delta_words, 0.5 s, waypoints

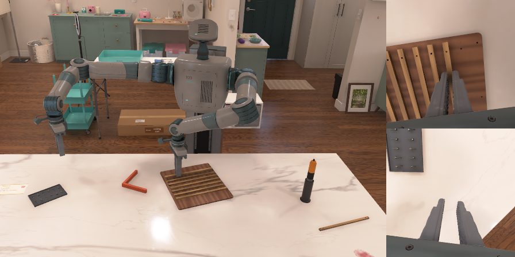R -629 887 1461, 0 100 0, -54 0 84, 24. L -51 987 1445, 0 100 0, -35 0 93, 8. Base. Camera 1775, 1 45 89, 100 -3 0

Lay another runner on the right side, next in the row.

R away 1 L down 10 near 1 close 8 B500500500
